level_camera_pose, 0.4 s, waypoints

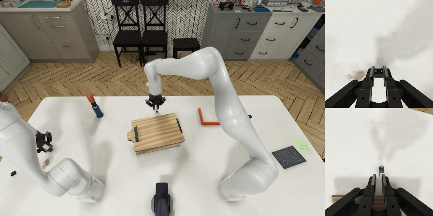R -43 757 631, -1 100 0, 97 1 22, 13. L -645 775 349, 0 100 0, 42 0 91, 19. Camera 1581, 0 77 63, 100 0 0
R489689408499600500597501522013 L339694337500600500542500591019

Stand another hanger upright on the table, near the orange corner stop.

R488672398467594494592534521013 L348682340508600499538498592000
